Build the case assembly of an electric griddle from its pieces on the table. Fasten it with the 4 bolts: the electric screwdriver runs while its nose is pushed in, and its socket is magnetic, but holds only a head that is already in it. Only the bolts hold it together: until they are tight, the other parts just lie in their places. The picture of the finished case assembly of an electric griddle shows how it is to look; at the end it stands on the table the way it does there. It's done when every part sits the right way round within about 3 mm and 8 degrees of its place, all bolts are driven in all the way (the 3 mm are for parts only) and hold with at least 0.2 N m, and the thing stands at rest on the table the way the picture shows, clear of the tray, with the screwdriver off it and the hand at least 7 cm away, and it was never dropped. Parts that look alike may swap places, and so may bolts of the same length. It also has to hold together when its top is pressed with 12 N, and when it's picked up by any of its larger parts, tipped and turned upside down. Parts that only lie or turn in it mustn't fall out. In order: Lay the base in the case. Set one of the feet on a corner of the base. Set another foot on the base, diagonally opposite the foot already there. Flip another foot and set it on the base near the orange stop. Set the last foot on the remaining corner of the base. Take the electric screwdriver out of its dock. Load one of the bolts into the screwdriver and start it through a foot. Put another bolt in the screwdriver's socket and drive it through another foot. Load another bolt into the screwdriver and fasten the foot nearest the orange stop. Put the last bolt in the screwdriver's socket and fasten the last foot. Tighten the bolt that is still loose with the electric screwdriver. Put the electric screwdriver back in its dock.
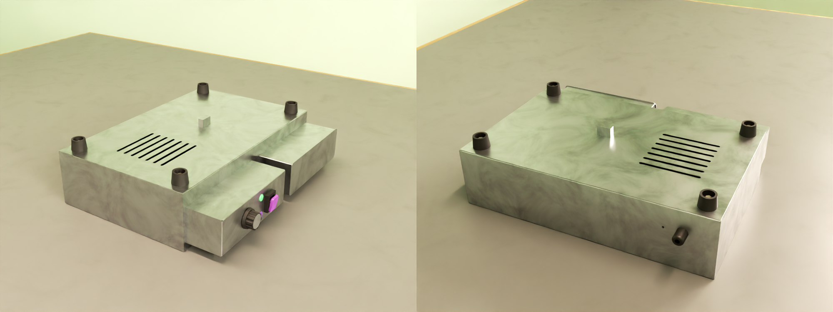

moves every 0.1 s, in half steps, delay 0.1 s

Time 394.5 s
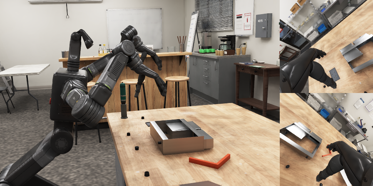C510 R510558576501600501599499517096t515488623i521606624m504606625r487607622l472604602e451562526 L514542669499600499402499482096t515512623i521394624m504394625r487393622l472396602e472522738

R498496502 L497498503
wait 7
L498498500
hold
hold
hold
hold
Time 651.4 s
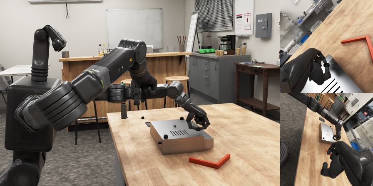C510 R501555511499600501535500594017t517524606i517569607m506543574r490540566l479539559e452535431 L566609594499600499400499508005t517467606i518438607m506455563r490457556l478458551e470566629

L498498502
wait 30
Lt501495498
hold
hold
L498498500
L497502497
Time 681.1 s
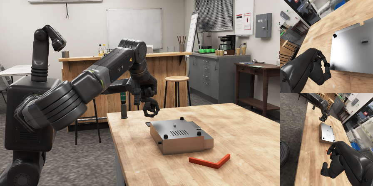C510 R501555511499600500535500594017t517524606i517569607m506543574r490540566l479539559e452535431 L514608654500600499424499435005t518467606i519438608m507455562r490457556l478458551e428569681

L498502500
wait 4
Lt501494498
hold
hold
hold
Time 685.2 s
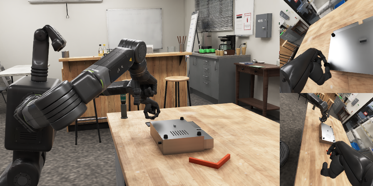C510 R501555511499600500535500594017t517524606i517569607m506543574r490540566l479539559e452535431 L516611652500600499424499435006t519467606i519438608m507455562r490457556l478458551e429571680

L501506496
hold
hold
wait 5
L500500500
L500502500
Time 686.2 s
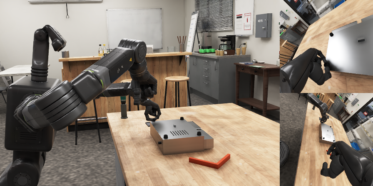C510 R501555511499600500535500594017t517524606i517569607m506543574r490540566l479539559e452535431 L516612652500600499424499435006t519467606i519438608m507455562r490457556l478458551e430571680

L498504498
L498504498
L498504500
Lt501495498
L498502500
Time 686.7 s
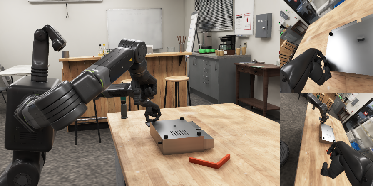C510 R501555511499600500535500594017t517524606i517569607m506543574r490540566l479539559e452535431 L516614652500600499424499435006t519467606i519439608m507455562r490457556l478458551e430572680

L498504500i500506497
L498498500
hold
hold
Lt500494498
hold
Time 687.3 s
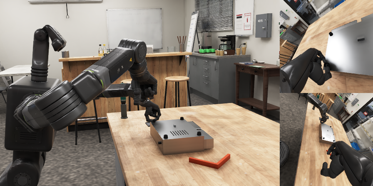C510 R501555511499600500535500594017t517524606i517569607m506543574r490540566l479539559e452535431 L516614652500600499424499435006t519468606i518439607m507455562r490457556l478458551e430572680

Li501506497
hold
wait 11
Lt499494498
hold
hold
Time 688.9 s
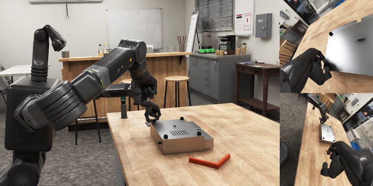C510 R501555511499600500535500594017t517524606i517569607m506543574r490540566l479539559e452535431 L516614652500600499424499435006t518468606i518439607m507455562r490457556l478458551e430572680

hold
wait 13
Lt501496498i501504498
Lt500499500i500501500
Lt500501500i500499500
Lt500502500i500498500
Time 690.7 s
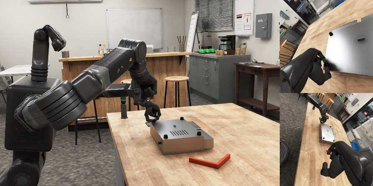C510 R501555511499600500535500594017t517524606i517569607m506543574r490540566l479539559e452535431 L516614652500600499424499435008t518469606i518437608m507455562r490457556l478458551e430572680

Lt500502501i500498500
Lt500503501i500497500
Lt499506500i499494500m500501502r500501502l500501501
Lm500501506r500502504l500502504
Lr500501503l500501503
Lm500500506r500501506l501501505
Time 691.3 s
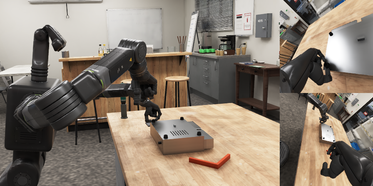C510 R501555511499600500535500594017t517524606i517569607m506543574r490540566l479539559e452535431 L516614652500600499424499435017t517475607i517431608m507456567r490459559l478460554e430572680

Lm500500506
Lr500501504l500500503
Lm500500503r500500502l500500502
Lr500500502
L498496498l501501502
L498490498
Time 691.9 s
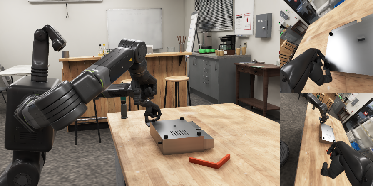C510 R501555511499600500535500594017t517524606i517569607m506543574r490540566l479539559e452535431 L516614652500600499424499435017t517476607i517431608m507456574r490460566l479461559e430572680

L498482498
L496470501
L495460505
L490448512
L487444517
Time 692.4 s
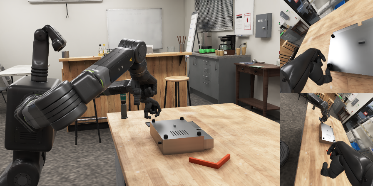C510 R501555511499600500535500594017t517524606i517569607m506543574r490540566l479539559e452535431 L515606653500600499424499435017t517476607i517431608m507456574r490460566l479461560e429569680

L487450515
L488464513
L493482506
hold
hold
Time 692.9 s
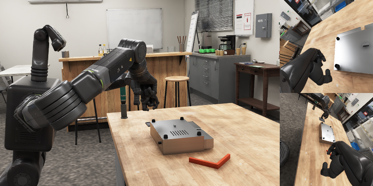C510 R501555511499600500535500594017t517524606i517569607m506543574r490540566l479539559e452535431 L513599655500600499424499435017t517476607i517431608m507456574r490460566l479461560e428566681

hold
hold
hold
hold
hold
hold
hold
L498496500
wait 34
L498494498
L498488498
L498474500
L500462502
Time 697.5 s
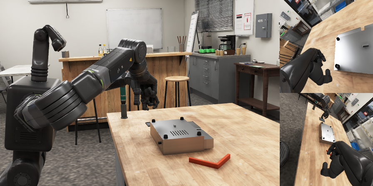C510 R501555511499600500535500594017t517524606i517569607m506543574r490540566l479539559e452535431 L513596655500600499424499435017t517476607i517431608m507456574r490460566l479461560e428566681

L500446502
L500434500e513470495
L498426500
L498426500
L498428500
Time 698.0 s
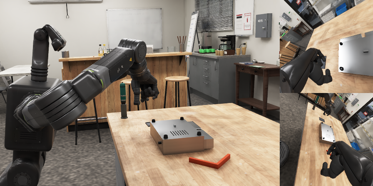C510 R501555511499600500535500594017t517524606i517569607m506543574r490540566l479539559e452535431 L514581655500600499424499435017t517476607i517431608m507456574r490460566l479461560e431559680

L498426498
L496426501
L496428501
L496440499
L498452498
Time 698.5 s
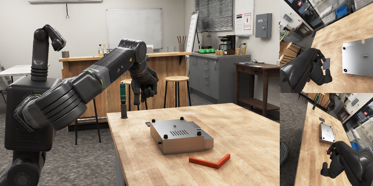C510 R501555511499600500535500594017t517524606i517569607m506543574r490540566l479539559e452535431 L513564655500600499424499435017t517476607i517431608m507456574r490460566l479461560e435552678

L500466498
L500476498
L498488498
hold
hold
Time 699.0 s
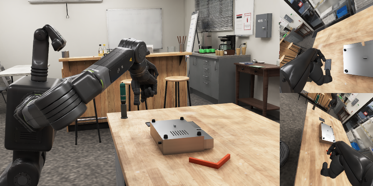C510 R501555511499600500535500594017t517524606i517569607m506543574r490540566l479539559e452535431 L513559655500600499424499435017t517476607i517431608m507456574r490460566l479461560e437550677

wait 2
L498498500
hold
B500502500
B499508500
B498516500
L495498507500500500500 B497525500
B496533500
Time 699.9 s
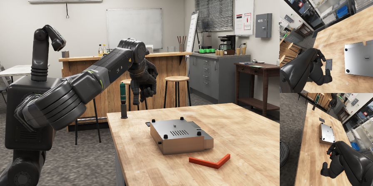C510 R499555518499600501535500594017t517524606i517569607m506543574r490540566l479539559e450535437 L511558662500600499424499435017t517476607i517431608m507456574r490460566l479461560e435550683

B496541500
B495547500
B494552499
B493558499
L496498501 B493562500
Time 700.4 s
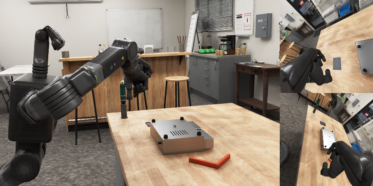C510 R492555541499600501535500594017t517524606i517569607m506543574r490540566l479539559e443535462 L505558685499600499424499435017t517476607i517431608m507456574r490460566l479461560e428550707

B493566500
B493568499
B492570499
B492570500
B492570500
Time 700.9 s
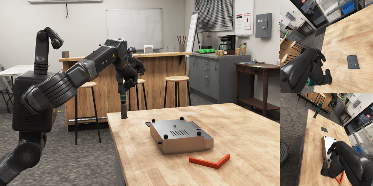C510 R481555580499600500535500594017t517524606i517569607m506543574r490540566l479539559e433535497 L493559724500600499424499436017t517476607i517431608m507456574r490460566l479461560e418550742

B492569500
B493567499
B493563499
B494559500
B494553500
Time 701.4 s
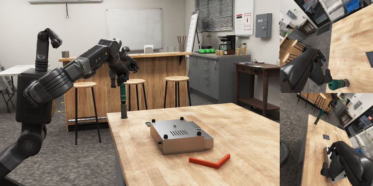C510 R472555611499600500535500594017t517524606i517569607m506543574r490540566l479539559e423535531 L485559755500600499423499436017t517476607i517431608m507456574r490460566l479461560e409550776

B495548500
B495541499
B496534500
B497526500
B498518500
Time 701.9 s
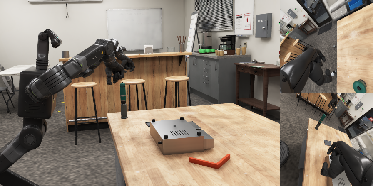C510 R466555631499600500535500594017t517524606i517569607m506543574r490540566l479539559e417535551 L479559775500600499423499436017t517476607i517431608m507456574r490460566l479461560e403550796

B499509500
hold
hold
hold
hold
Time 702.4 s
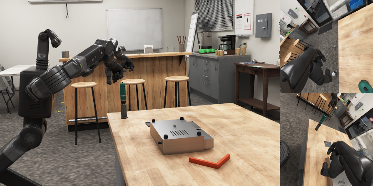C510 R466555632499600501535500594017t517524606i517569607m506543574r490540566l479539559e416535553 L479558776500600499423499436017t517476607i517431608m507456574r490460566l479461560e403550798

hold
hold
hold
hold
hold
L498498500
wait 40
Ri500501501
Rt501496507i499506509m499501508r500500503l500500501
Rt502485516i500519517m498510530r500498518l501496509
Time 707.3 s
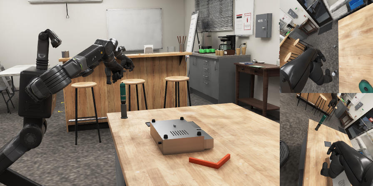C510 R466555632499600500535500594019t517523608i516572611m506543577r490540567l479539560e416535553 L479559776500600499423499436017t517476607i517431608m507456574r490460566l479461560e403550798

Rt500473516i503529514m498538546r498518545l500505533
Rt500470508i504524506m498559538r495549551l496535546
Rt498481501i504511500m500550517r498561533l491565530
Rt498492499i502505499m501523502r500546508l495553509
Rt498497499m500508499l498528495
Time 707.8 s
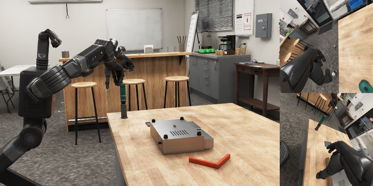C510 R466555632499600500535500594096t516490623i521603625m504603625r487598624l472594607e416535553 L479559776500600499423499436017t517476607i517431608m507456574r490460566l479461560e403550798

Rr500509498l500510495
Rr500504499l499505497
hold
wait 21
R498498502 L496498501
R498500509499498496500 L492502502500502500500
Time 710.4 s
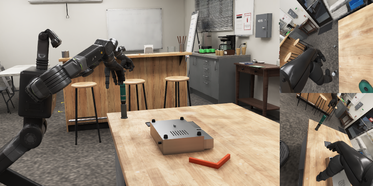C510 R466555632499600500535500594096t515488623i521605624m504606625r487607622l473601604e416535553 L479559776500600499423499436017t517476607i517431608m507456574r490460566l479461560e402550798

R496504519498498492500 L483506508500506500500
R493510534497496486500 L472512514500510500500
R490516551496492482500 L458518521500514500500
R486522568495490475500 L442528527500520500500
R485526581496488470500 L431534531500524500500
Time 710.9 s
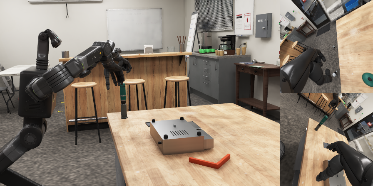C510 R465559644515599497529498596096t515488623i521605624m504606625r487607622l473602604e420533555 L469564781499600500416499446017t517476607i517431608m507456574r490460566l479461560e393554804

R484530589495488466500e532472534 L426540534498528500500
R485532591495488466500 L426540534498528500500
R485532591495488466500 L426538534498528500500
R487530593495486466500 L427538534500528500500
R487528591494486464500e548462574 L429538532500528500500
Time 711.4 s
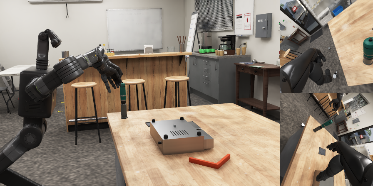C510 R463566665541591496519496598096t515488623i521605624m504606625r487607622l473602604e430526568 L452573789500600499406499466017t517476607i517431608m507456574r490460566l479461560e364557812

R486526587494486464500 L432534527500526500500
R486526587494486464500 L441526521500520500500
R488530586495488466500 L456520515498516500500
R490532586495488466500 L471514510498510500500
R492534588495486466500e545498615 L483508506500506500500
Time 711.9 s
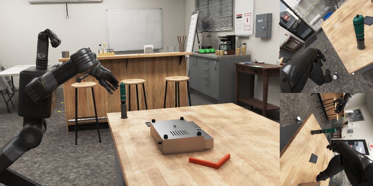C510 R460574691568573497505498600096t515488623i521605624m504606625r487607622l472602603e443520592 L439581795500600499402500482017t517476607i517431608m507456574r490460566l479461560e343553811

R492534588494486464500 L492502502
R490534586494486464500
R487536584494486464500e524520622
R487536584494486464500
R488536588494486464500
